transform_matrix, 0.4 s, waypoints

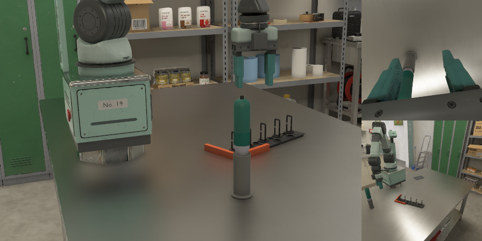R 294 -331 240, 1 0 -100, 99 -13 1, 62. Camera -203 -1332 449, 29 92 -26, 95 -31 -3
matrix: 0.130 0.991 0.008 0.294 0.992 -0.130 0.004 -0.331 0.005 0.007 -1.000 0.240; gripper: 0.062

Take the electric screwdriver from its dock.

matrix: -0.229 0.973 0.006 0.229 0.974 0.229 0.002 -0.411 0.001 0.006 -1.000 0.277
